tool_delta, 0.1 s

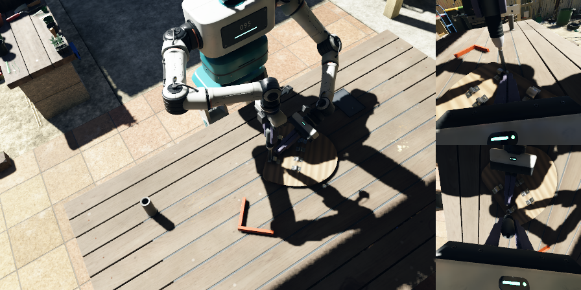R 68 1112 805, 0 100 0, 51 0 -86, 31. L 101 1258 836, -77 45 -46, -52 0 86, 2. Base. Camera 1287, -10 81 57, 99 12 0

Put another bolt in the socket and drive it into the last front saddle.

R499499506501500500491 L497500501500499500499 B500500500
